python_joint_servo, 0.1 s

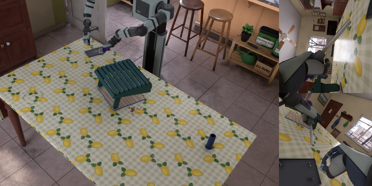R joints 109 36 0 94 -42 2 -57, 529 -237 76, 11 36 -93, 85 45 27, 0, tips 15 35 90, 16 45 91, 5 38 53, -8 37 47. L joints 81 1 64 86 39 80 -60, 576 -27 103, 63 34 -70, -77 44 -47, 0, tips 29 -52 87, 16 -30 59, 5 -29 58, -8 -26 54. Torso joints 738. Base. Camera 1823 1337 1449, -58 -44 -69, -65 75 7
right.servo_j([1.904, 0.626, -0.002, 1.642, -0.741, 0.037, -0.993])
right.gripper.move(0.000)
right.move_thumb(0.015, 0.035, 0.090)
right.move_index(0.016, 0.045, 0.091)
right.move_middle(0.005, 0.038, 0.053)
right.move_ring(-0.008, 0.037, 0.047)
left.servo_j([1.422, 0.025, 1.123, 1.502, 0.673, 1.398, -1.048])
left.gripper.move(0.000)
left.move_thumb(0.029, -0.052, 0.087)
left.move_index(0.016, -0.030, 0.059)
left.move_middle(0.005, -0.029, 0.058)
left.move_ring(-0.008, -0.026, 0.054)
torso.move(0.738)
base.move(0.000, 0.000, 0.000)

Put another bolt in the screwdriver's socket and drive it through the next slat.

right.servo_j([1.860, 0.666, 0.035, 1.653, -0.751, 0.116, -0.949])
right.move_thumb(0.017, 0.048, 0.081)
right.move_index(0.019, 0.030, 0.080)
right.move_ring(-0.008, 0.036, 0.047)
left.servo_j([1.321, 0.008, 1.234, 1.429, 0.672, 1.384, -1.037])
left.move_thumb(0.029, -0.054, 0.086)
left.move_index(0.017, -0.038, 0.048)
left.move_middle(0.004, -0.038, 0.049)
left.move_ring(-0.008, -0.035, 0.043)
